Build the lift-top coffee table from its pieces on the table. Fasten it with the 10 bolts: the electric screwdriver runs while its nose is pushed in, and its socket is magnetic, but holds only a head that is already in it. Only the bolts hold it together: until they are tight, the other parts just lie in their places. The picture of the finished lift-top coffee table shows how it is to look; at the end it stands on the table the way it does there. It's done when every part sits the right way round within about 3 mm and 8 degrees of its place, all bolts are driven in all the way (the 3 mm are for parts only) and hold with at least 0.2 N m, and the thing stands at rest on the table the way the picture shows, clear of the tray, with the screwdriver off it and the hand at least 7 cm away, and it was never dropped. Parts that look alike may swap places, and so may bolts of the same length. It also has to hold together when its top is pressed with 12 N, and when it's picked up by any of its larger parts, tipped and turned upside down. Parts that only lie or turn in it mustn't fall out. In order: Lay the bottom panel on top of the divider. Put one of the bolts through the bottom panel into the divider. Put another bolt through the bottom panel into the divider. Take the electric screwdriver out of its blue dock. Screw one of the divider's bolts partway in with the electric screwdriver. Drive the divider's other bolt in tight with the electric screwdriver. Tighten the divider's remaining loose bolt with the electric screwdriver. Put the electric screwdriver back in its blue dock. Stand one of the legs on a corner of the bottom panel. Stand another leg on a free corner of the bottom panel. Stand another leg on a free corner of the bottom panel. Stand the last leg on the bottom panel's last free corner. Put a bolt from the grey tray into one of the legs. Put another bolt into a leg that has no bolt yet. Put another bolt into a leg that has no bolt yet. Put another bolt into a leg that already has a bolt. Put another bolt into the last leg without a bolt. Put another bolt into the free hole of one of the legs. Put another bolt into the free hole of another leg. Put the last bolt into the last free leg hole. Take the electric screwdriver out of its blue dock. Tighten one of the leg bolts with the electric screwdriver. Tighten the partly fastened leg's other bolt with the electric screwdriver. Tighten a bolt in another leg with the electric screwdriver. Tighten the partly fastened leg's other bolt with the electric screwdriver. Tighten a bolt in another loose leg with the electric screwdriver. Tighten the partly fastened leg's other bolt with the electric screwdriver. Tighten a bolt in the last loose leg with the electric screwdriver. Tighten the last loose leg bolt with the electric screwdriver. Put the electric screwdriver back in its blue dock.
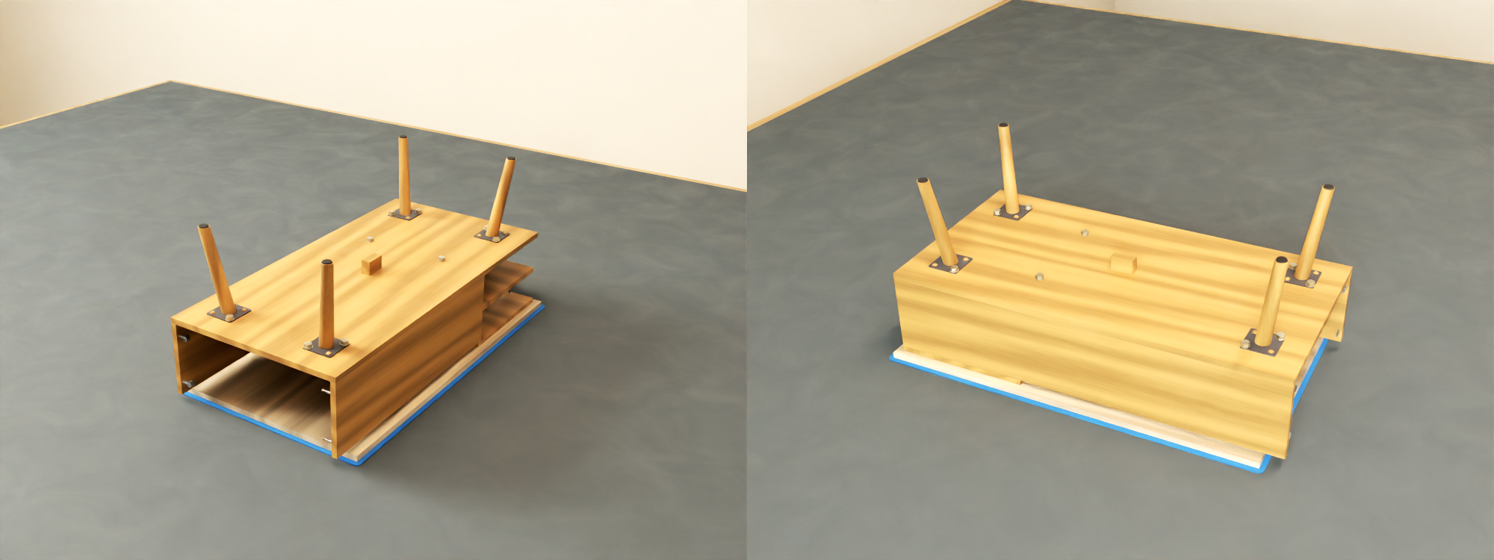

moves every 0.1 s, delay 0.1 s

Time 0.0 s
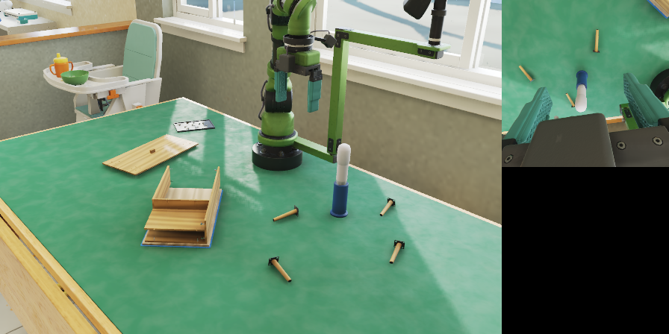C525 R527598540500600500434500576094e523554616

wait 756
R500500500500500500460
R498501503500500500460
R496502506500500500460
R491505513500501500500
R485509520500503500460
R479514529500508500460
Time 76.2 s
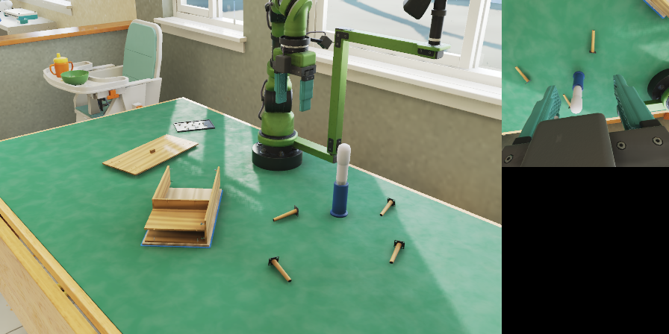C525 R523600545500600500436500577055e522552622

R474517535500513500500
R470517537500519500500
R468517537500523500500
R467519535501526500500
R466521532501528500500
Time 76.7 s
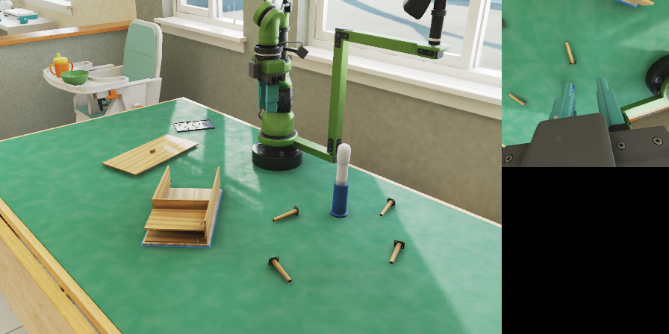C525 R508610564500600499467501595030e522549641

R465522530500529500500
R464521529500529500500
R464521528501529500500
R463521528501529500500
R464522530500529501500
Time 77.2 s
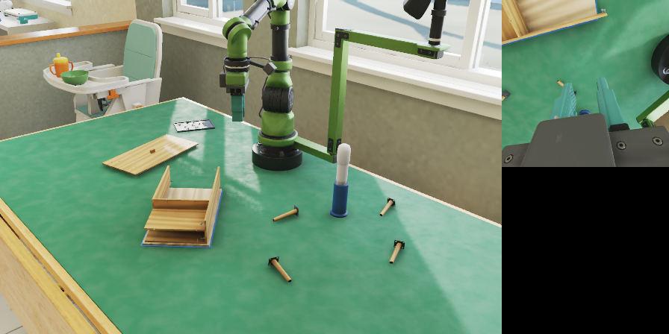C525 R488621580501600500521500598030e523549648

R465521532500528501500
R466521533500528500500
R467521534500529500500
R467520535501529500500
R467519535501528500500
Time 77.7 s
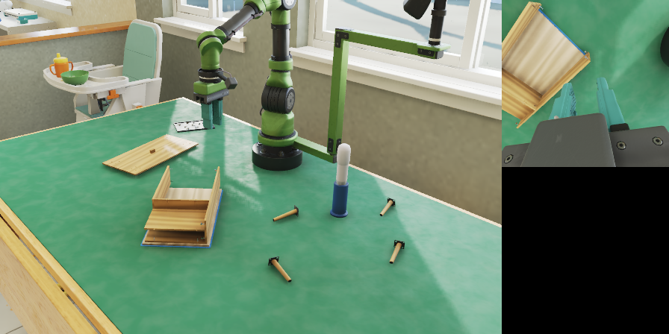C525 R470633598501600500569500573030e523549648

R469519536500528501500
R470519538500529501500
R471518538500529500500
R471519537501529500500
R472519537501528501500
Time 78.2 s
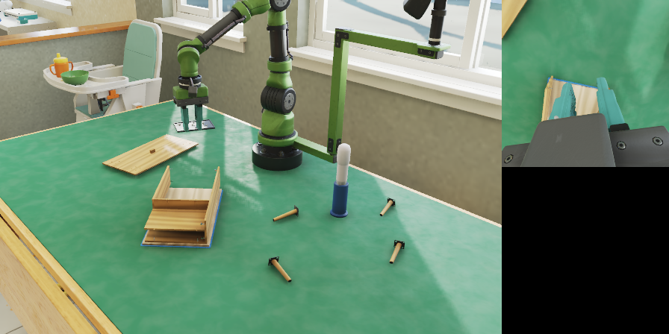C525 R454643618501600499596499527030e517549643

R472518538500528501500
R470518539500529501500
R468519538501529500500
R467520535501528500500
R465521532500527501500e459516479
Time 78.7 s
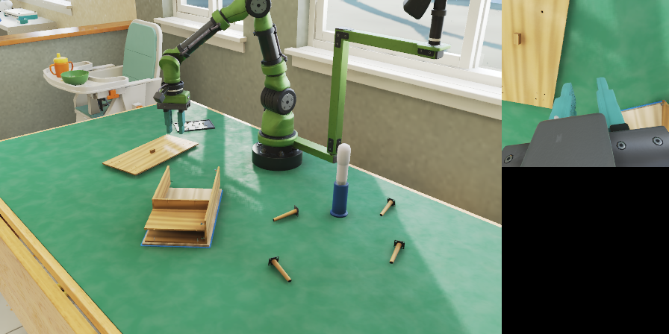C525 R437654638501600500596499474030e501553634

R464522529500524501500
R463523526500519501500
R466522524500513501500
R472520521500508500500
R481516514
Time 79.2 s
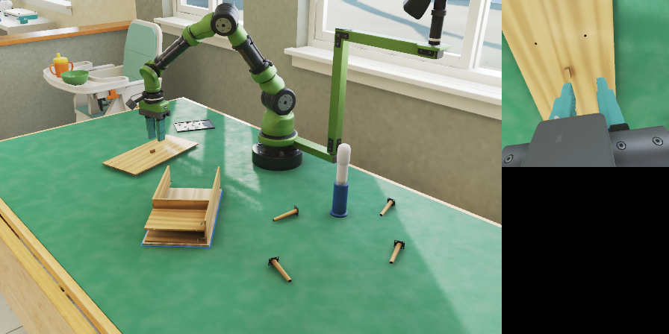C525 R419665652501600500583499444030e479564629

R489513507500501501500
R495510502
R498509501
R499506500
hold
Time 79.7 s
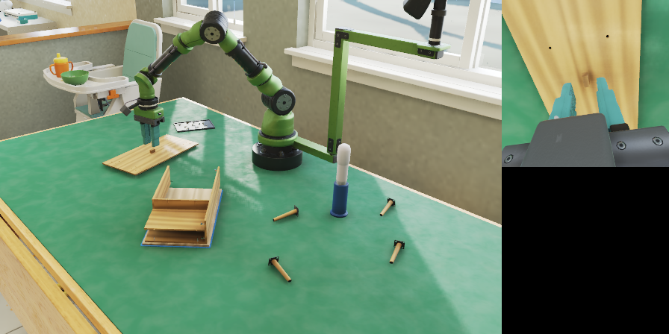C525 R416671655500600500582500443030e474568629

hold
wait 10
R500502500
R501504500
R501506500
R501508500
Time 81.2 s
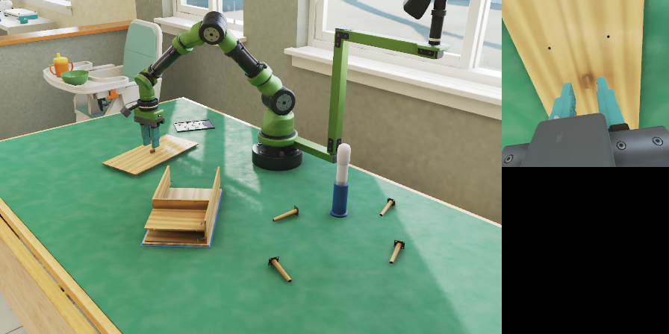C525 R416672655500600500582500443030e474568629

R501510500
R500510500
R500508500
R500506501
hold
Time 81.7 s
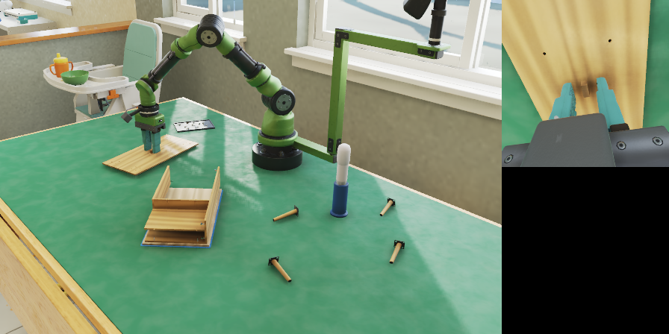C525 R416677655500600500582500443030e471570629

hold
R500500500500500500470
hold
hold
hold
hold
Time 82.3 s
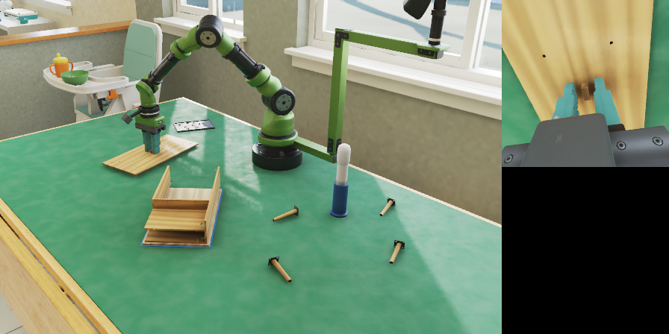C525 R416677655500600500582500443010e471571629

hold
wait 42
R500498500
R500496500
R500491500
R500485499500499500500
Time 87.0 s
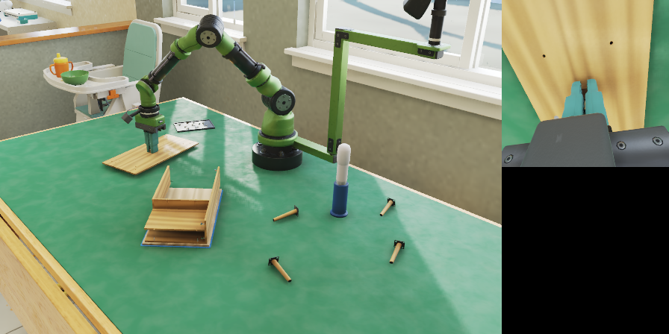C525 R417676655500600500582500443007e472570629

R501479495500496500500
R505472487500490500500
R509468480500481500500
R510466476500471500500
R510469473500463499500
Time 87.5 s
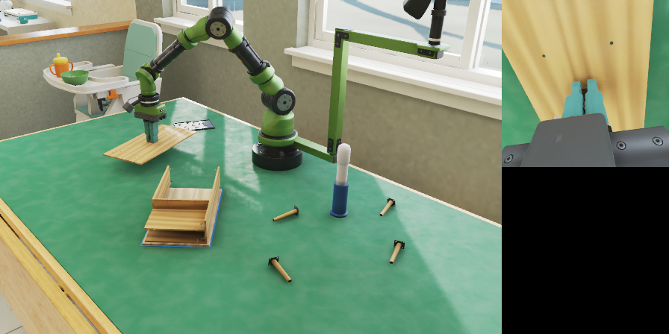C525 R419662648499600500593501462007e484561629

R511474471500460499500
R512480470500459500500
R513487469500459500500
R513492467500459499500
R513496464500459499500
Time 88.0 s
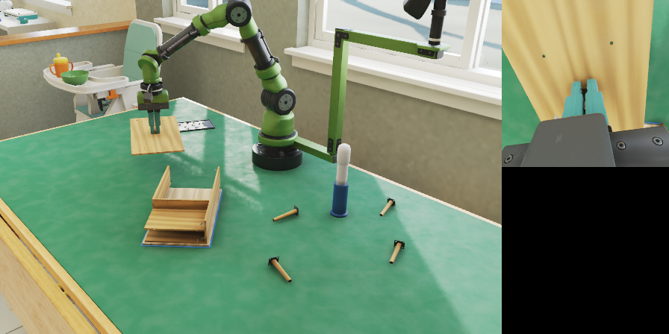C525 R425651633500600500593500536007e494555631

R513499463500460500500
R514500463500460500500
R515500463499460500500
R515500464499459499500
R515500464500459500500
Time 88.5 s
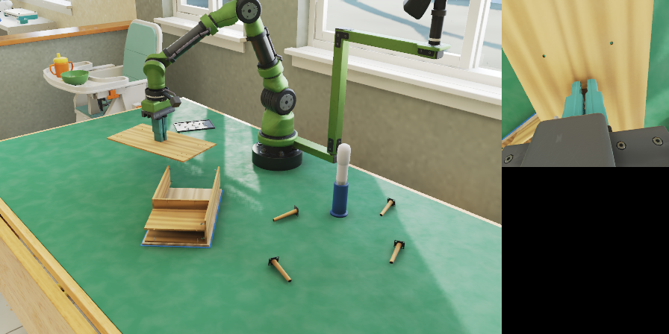C525 R433651613500600499542501591007e498554630

R514500464500460500500
R514500464500460500500
R514500465500459500500
R515500464500459500500
R515500464500460500500
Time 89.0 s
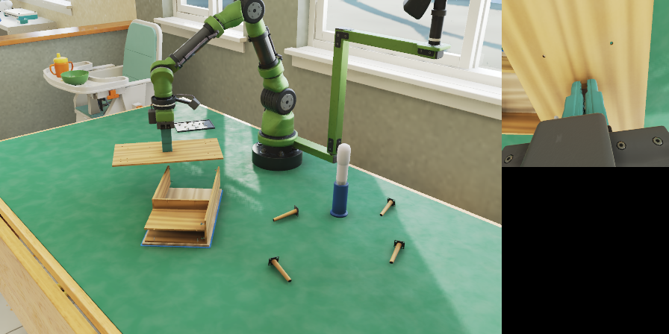C525 R441651593500600500467500594007e499555627

R514500465500460500500
R514500465499459500500
R515501465500459500500
R515502463500460500500
R515504461500463500500
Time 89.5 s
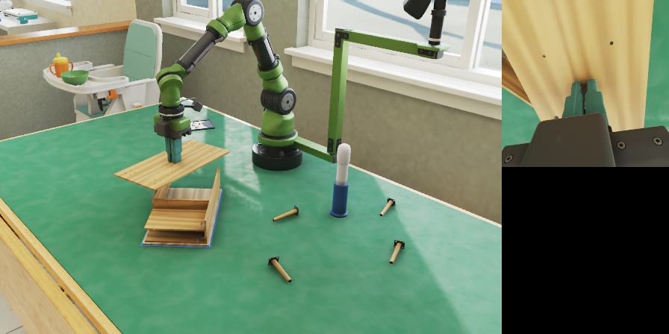C525 R449651574500600500411500545007e497557621

R516506461500470500500
R514507465500479500500
R509508475499489500500
R505509485
R503510493
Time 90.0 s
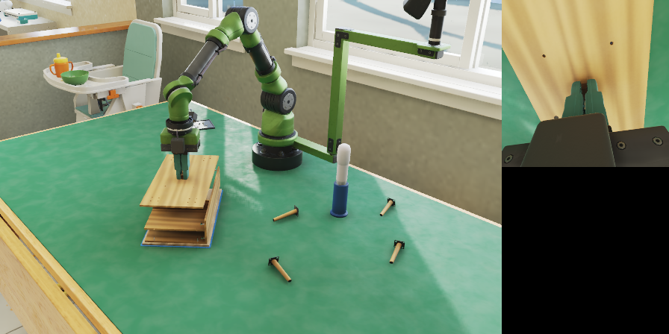C525 R455655557500600500400500506007e494561614

R502510498500500500500
R501507500
R501504500
R500501500
hold
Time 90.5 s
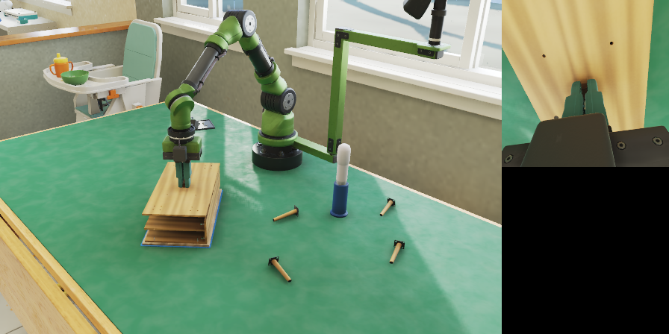C525 R456659556500600499400500506007e493562612

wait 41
R500500500
R500501500501499500500
R501502500
R501503499
R500503500
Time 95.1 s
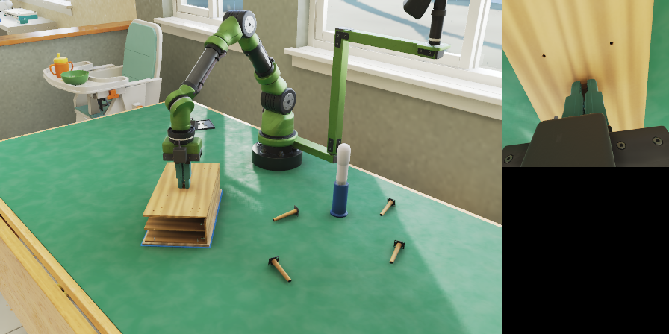C525 R456660556500600500400500505007e493563612

R499502500
R499502500
R500502500
hold
R501501501
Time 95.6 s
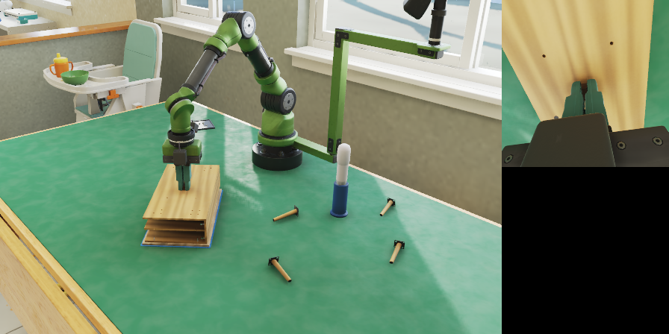C525 R456661556500600500400500505007e492563611

R501502501
R501503501
hold
R500500500
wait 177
R500500500501500500521
hold
hold
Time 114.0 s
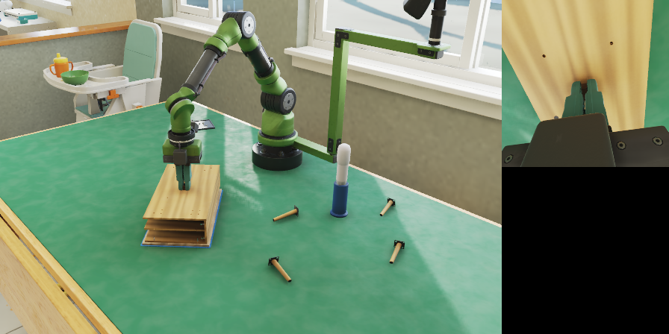C525 R456661556500600501400500505007e492563611

hold
R500500500500500500500
hold
R500499500
R500495500
R499490499
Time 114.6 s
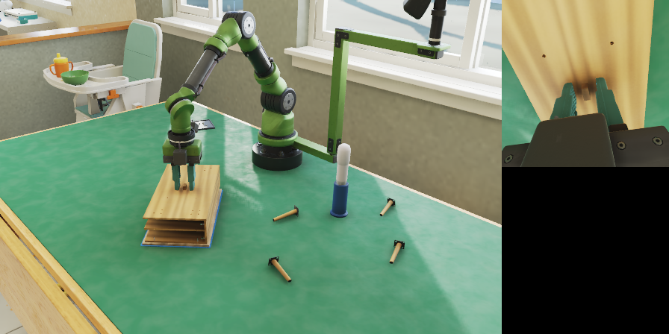C525 R456661556500600501400500505028e493563612

R499486499
R501485504
R503486514500502500500
R505488526501506499483
R507488539501513499500
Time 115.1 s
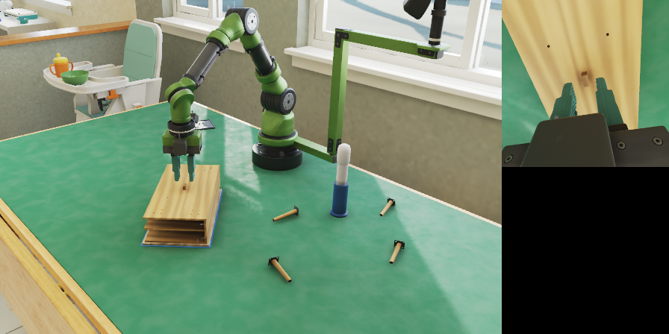C525 R457653560500600501400500507028e496559617

R508489548502521498500
R509491552504529498500
R508492554505535497500
R505493554505538498500
R502495554506539498500
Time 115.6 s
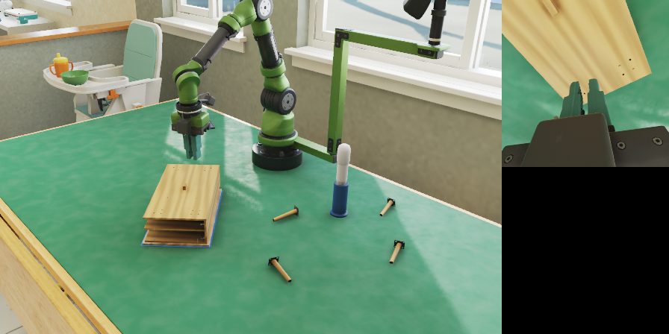C525 R461648586505600505415502553011e508552631

R501497553507539498500
R501499552507539499500
R500499552508538500500
R499499552509538500500
R499499551509537501500
